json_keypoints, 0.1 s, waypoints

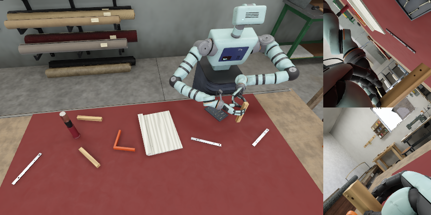R 563 -92 191, -1 100 0, 100 1 0, 15, tips 13 27 104, 20 55 105, 6 55 104. L 506 -66 166, 99 11 -11, -11 99 1, 45, tips 13 -10 104, 20 -68 105, 5 -68 105. Base. Camera 1193 -674 981, -66 9 -75, 12 99 1
{"right": {"points": [563.6, -212.4, 191.4, 545.2, -92.5, 190.8, 580.7, -92.3, 190.8], "thumb": [12.7, 26.8, 103.7], "index": [20.1, 54.8, 104.7], "middle": [5.9, 55.0, 104.3]}, "left": {"points": [387.0, -79.4, 178.7, 501.9, -33.4, 166.0, 509.3, -98.1, 165.5], "thumb": [12.8, -10.4, 104.5], "index": [20.2, -68.4, 104.9], "middle": [5.3, -67.9, 105.3]}, "base": [0.0, 0.0, 0.000]}

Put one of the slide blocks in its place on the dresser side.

{"right": {"points": [561.8, -213.8, 190.3, 551.4, -93.8, 190.3, 572.2, -93.8, 190.2], "thumb": [14.3, 44.8, 97.4], "index": [18.9, 46.1, 101.9], "middle": [5.0, 46.1, 101.6]}, "left": {"points": [384.9, -85.0, 154.8, 504.7, -51.3, 153.7, 505.2, -116.8, 153.1], "thumb": [12.8, -10.1, 104.5], "index": [19.8, -68.7, 105.1], "middle": [5.3, -68.4, 105.2]}, "base": [0.0, 0.6, 0.000]}
